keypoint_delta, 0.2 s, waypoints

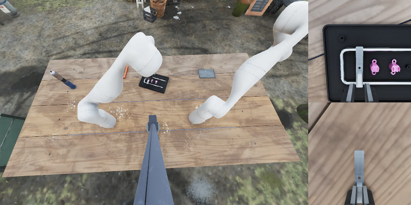R 737 770 496, 0 100 0, 68 0 -74, 7. L -52 719 505, -1 100 -2, 95 0 -32, 16. Camera 800, 0 93 36, 100 0 0

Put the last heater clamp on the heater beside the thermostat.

R499483501504500495495500505 L497483500
